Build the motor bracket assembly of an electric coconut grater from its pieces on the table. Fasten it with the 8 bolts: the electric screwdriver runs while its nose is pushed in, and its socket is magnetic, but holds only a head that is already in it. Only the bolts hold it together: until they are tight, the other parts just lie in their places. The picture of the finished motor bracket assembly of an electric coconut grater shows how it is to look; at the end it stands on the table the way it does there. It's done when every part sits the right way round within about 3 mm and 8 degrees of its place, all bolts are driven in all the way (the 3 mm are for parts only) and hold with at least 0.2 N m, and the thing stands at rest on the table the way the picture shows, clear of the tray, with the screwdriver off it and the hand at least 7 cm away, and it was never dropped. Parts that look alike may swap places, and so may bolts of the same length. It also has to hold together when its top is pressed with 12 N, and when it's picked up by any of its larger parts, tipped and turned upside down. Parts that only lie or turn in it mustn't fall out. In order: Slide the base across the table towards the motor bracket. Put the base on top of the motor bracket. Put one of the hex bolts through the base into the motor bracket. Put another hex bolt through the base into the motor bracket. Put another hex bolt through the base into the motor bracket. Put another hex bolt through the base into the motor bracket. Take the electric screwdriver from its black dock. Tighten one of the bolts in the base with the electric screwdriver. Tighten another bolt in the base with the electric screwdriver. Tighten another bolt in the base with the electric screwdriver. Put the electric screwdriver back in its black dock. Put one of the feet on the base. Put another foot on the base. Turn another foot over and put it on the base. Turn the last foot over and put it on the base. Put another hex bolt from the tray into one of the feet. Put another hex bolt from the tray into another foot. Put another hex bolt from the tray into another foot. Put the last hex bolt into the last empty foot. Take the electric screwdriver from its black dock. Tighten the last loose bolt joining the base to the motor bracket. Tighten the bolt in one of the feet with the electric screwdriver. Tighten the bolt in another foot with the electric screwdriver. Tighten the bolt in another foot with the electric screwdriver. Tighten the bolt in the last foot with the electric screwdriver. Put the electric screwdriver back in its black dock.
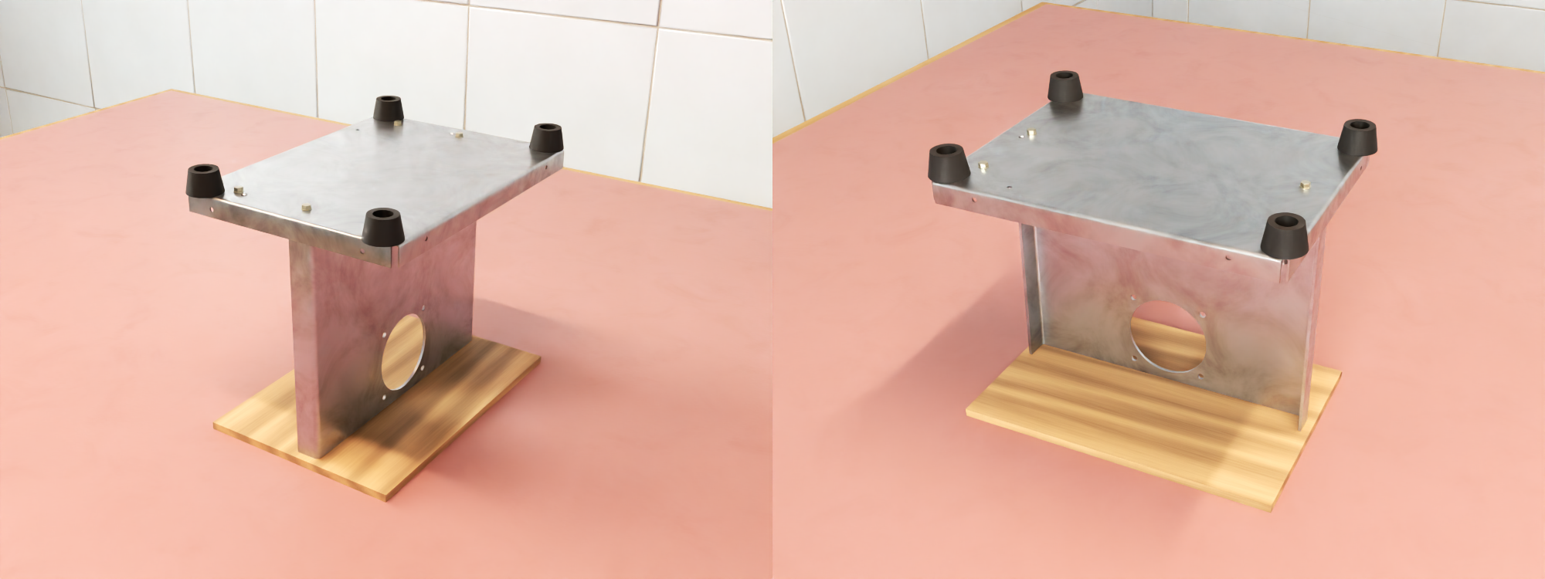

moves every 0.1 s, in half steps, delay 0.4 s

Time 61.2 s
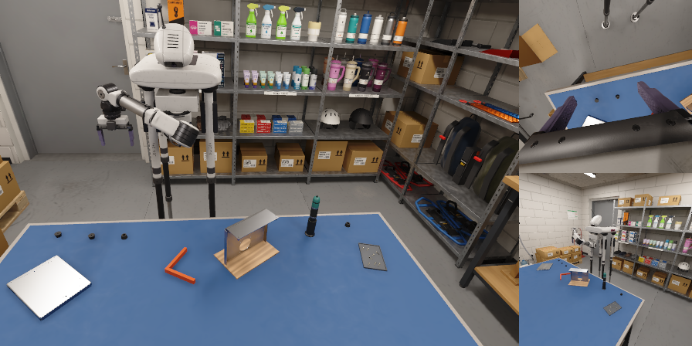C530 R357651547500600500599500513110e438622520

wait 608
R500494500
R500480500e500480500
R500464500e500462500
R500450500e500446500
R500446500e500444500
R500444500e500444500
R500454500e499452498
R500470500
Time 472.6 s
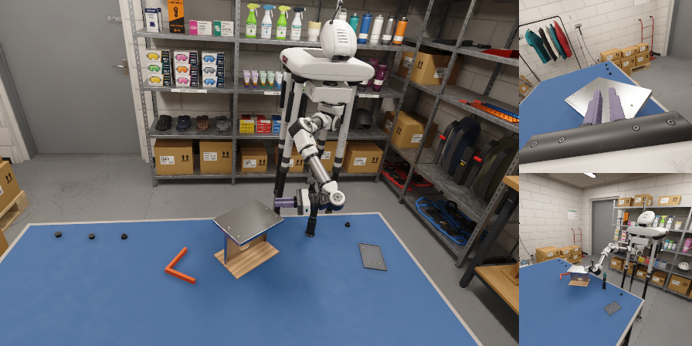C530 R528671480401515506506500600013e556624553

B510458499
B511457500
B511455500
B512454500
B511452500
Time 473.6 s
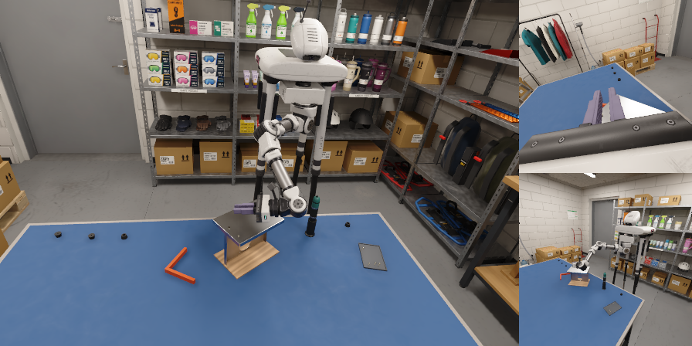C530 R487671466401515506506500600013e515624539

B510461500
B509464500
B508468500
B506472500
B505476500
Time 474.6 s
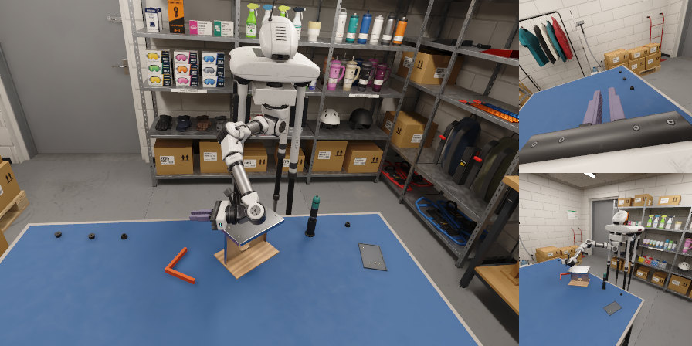C530 R453671454401515506506500600013e481624526

hold
hold
hold
hold
hold
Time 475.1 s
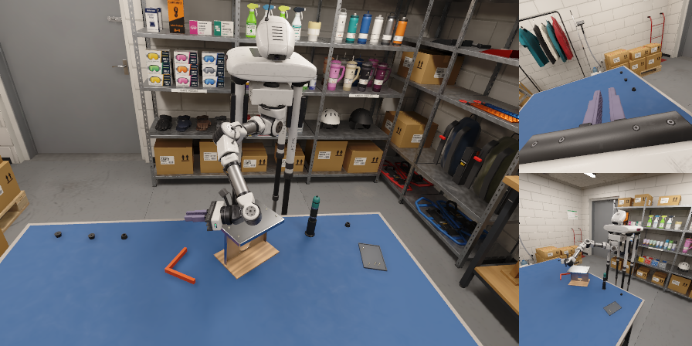C530 R451671453401515506506500600013e479624526

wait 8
R500500500500500500540
R503500501500500496540
R506502504498500492540
R518502509499500483540e491480509
R532502516498500472532e492464512
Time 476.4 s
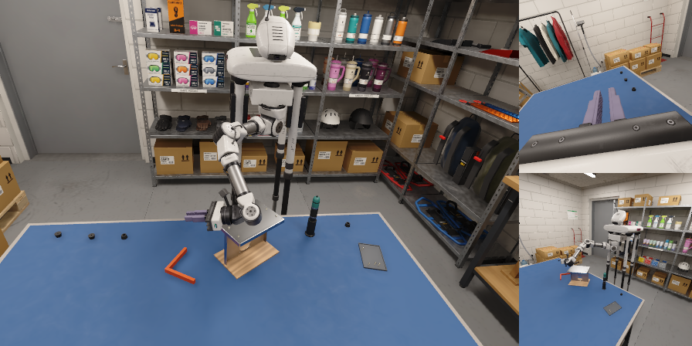C530 R451671453401515506506500600013e479624526

R559502528499500461500
R587508541502498453500e487450524
R604508549509492449500
R607508550518488448500e483460525
R607512550523484450500
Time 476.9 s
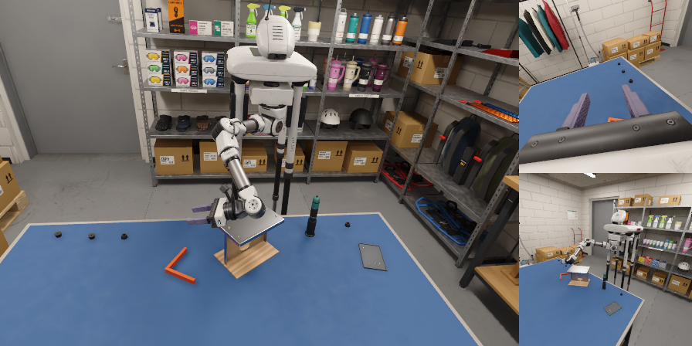C530 R457672457406533506506500600062e477618528

R610514548526478452500
R611512554525474455500
R612510560524472456500
R612508560522470457500
R616508554523466459500
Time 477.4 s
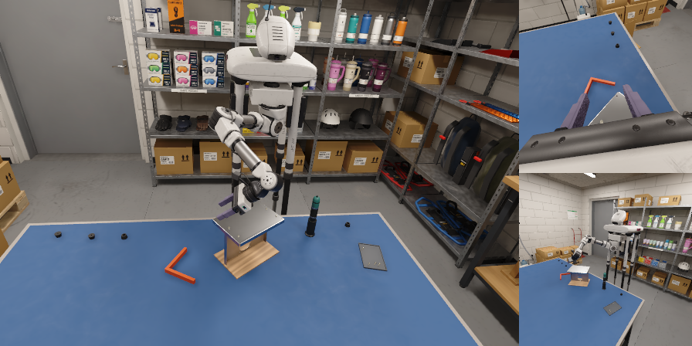C530 R484674469427568503491486599062e472610534

R616508550521464459500e498500501
R618508549519462460500e502494499
R616506550515460462500
R614508551514456463500
R612508551511454466500
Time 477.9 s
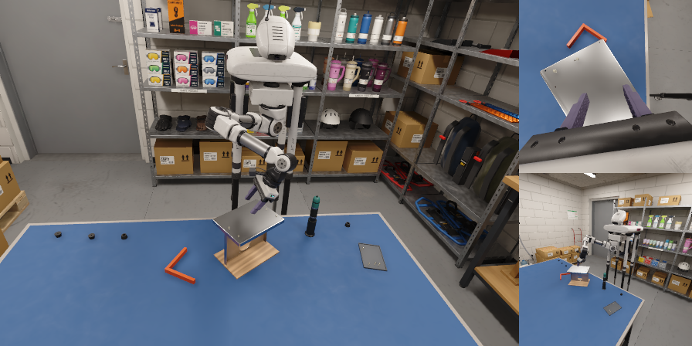C530 R512676482455589502458477588062e469611537

R613506553509454467500
R614506555508452470500
R613508553506450471500
R612508551504446476500e532538465
R610508552503446483500
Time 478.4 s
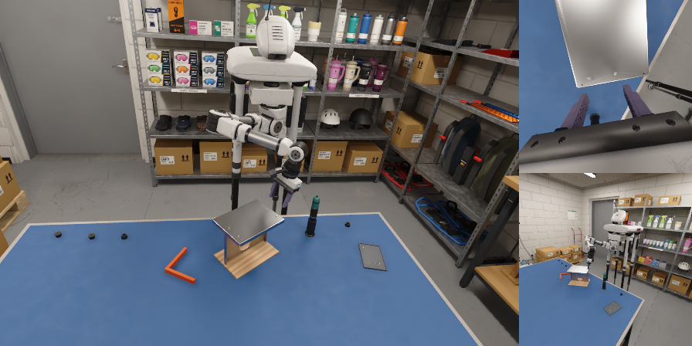C530 R540677495482598500424486563062e470614535

R605508550502444490500
R597508547500444496500
R575506538499448498500
R552506527499456498500
R529504515500470500500
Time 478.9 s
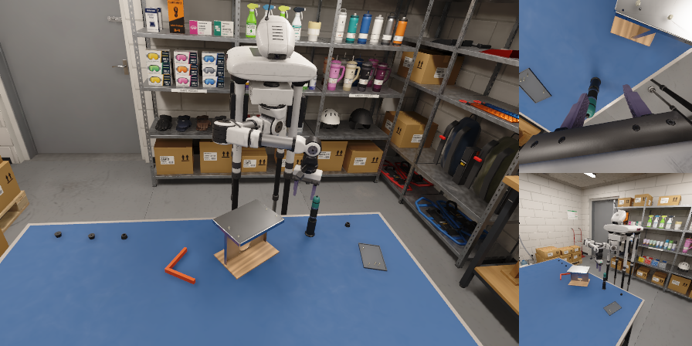C530 R567679508500600500402500522062e479621526

R517504508502480499500
R507502501500490500500
hold
hold
hold
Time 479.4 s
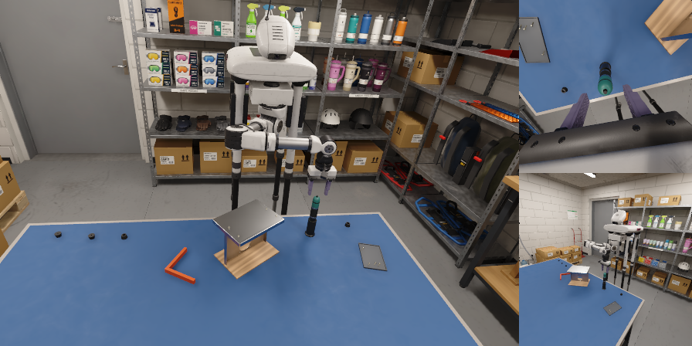C530 R580681514500600500401500489062e490623520

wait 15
R498502501
R498514501
R496530500502500499500
R498550501e495534498
R498566501
R503576501
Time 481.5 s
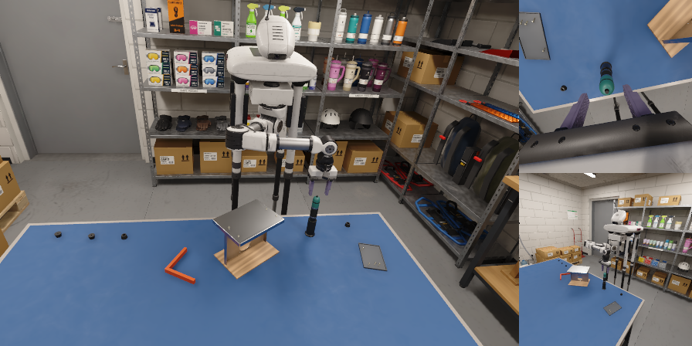C530 R580682514500600500401500487062e490623520

R504574498
R504560498
R502540499
R500520500
hold
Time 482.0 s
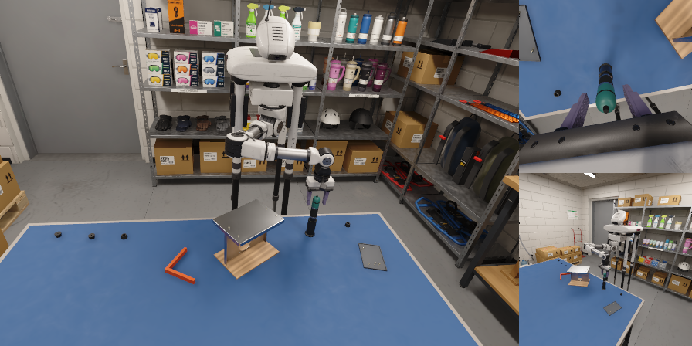C530 R580697514501600501401501487062e490632519

hold
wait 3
R500500500500500500460
R500500500500500500460
R500500500500500500460
hold
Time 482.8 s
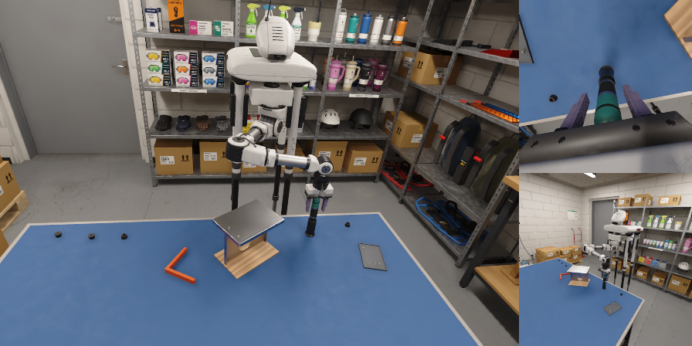C530 R580703514501600501401501487062e490634518

R500500500500500500460
R502500499500500500466
R504500500
hold
hold
hold
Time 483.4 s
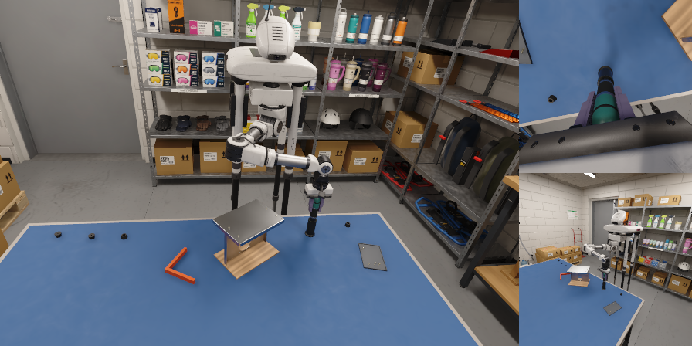C530 R580703514500600500401500487032e490634518

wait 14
R503490501
R503476501
R500450500
R498426501
R497410499
R499406498
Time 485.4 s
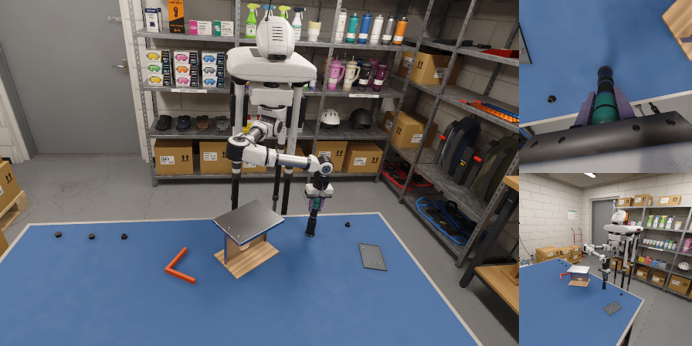C530 R580702514500600500401500487032e490633519

R489412492500508500500e489464510
R476420482500520500500
R452432467500530500500
R433438456500536500500
R419444449499538498500
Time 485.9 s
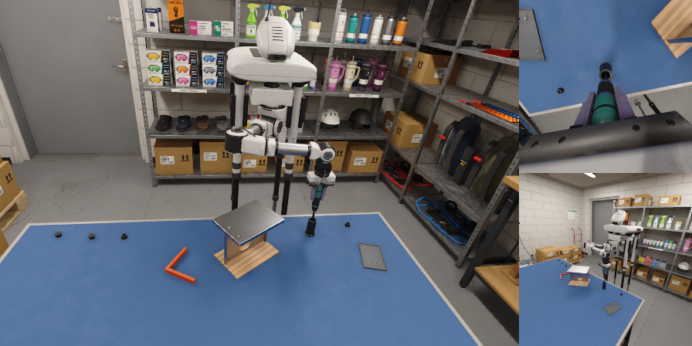C530 R579683514501600500401501487032e489623520

R418446448499538498500
R417448446500536500500
R418446441498536501500
R415446440498538501500
R413448441498538501500
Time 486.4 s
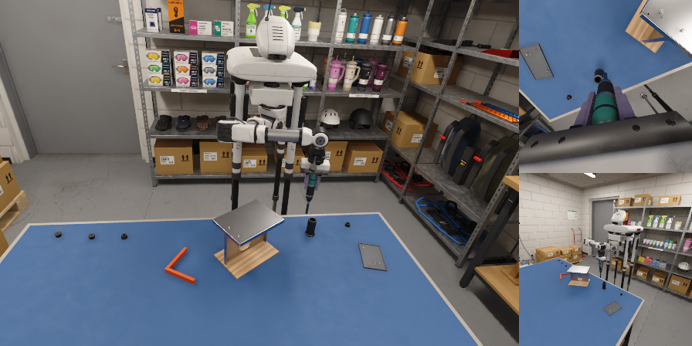C530 R565667505502600500401502515032e476617529

R420458447500538500500e473488528
R431470455500534500500
R453484471500526500500
R474494488500518500500
R492498497
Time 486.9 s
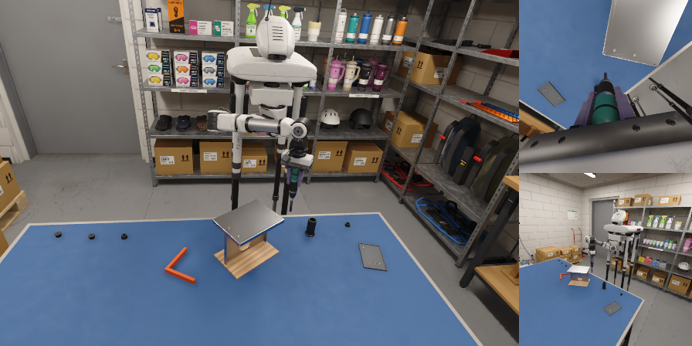C530 R544654490501600499411502546032e467611538

R497498499498504501500
R500498500
R501500502500500500500
hold
R500498500
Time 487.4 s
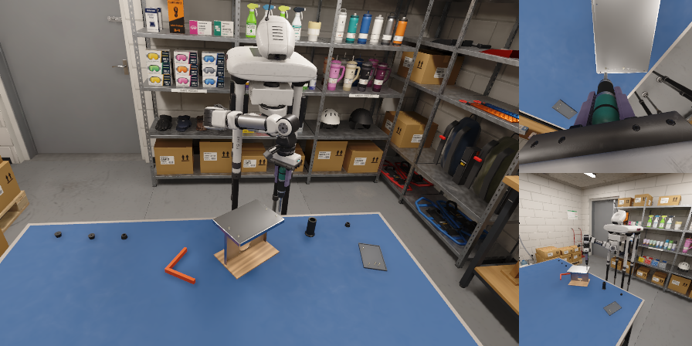C530 R535651485502600499420502560032e465611540

hold
hold
hold
hold
hold
hold
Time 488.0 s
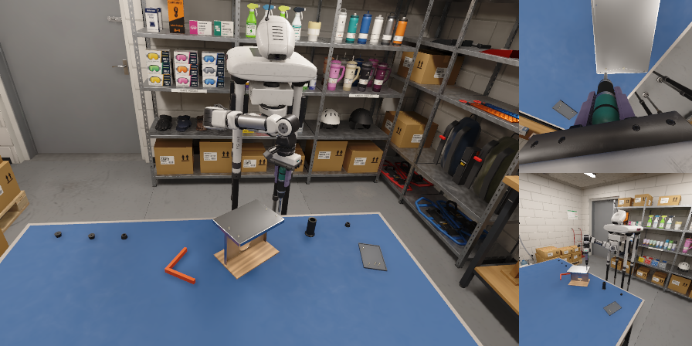C530 R535652485501600498420502561032e465611540

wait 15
R496502497
R490506493
R487512491
R488514492
R494510496
hold
hold
R500498500
hold
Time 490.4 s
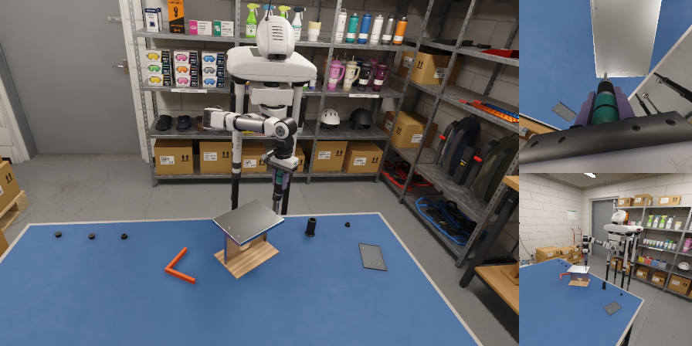C530 R533654483502600499420502561032e464613541

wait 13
R500500500
R500504500
R500508500
R500512500
R500514500
hold
hold
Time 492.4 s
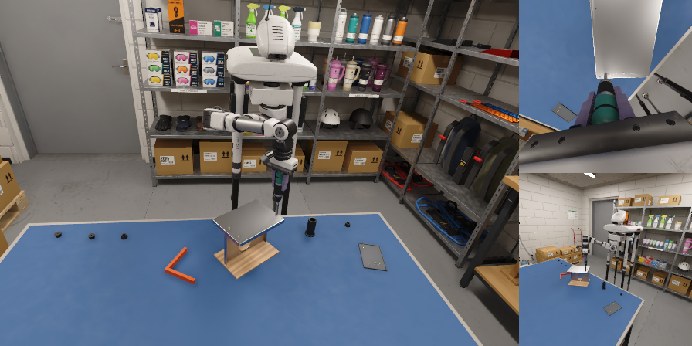C530 R533655483501600498420502561032e464613541

R500508500
R500510500
hold
R500510500
R502508499
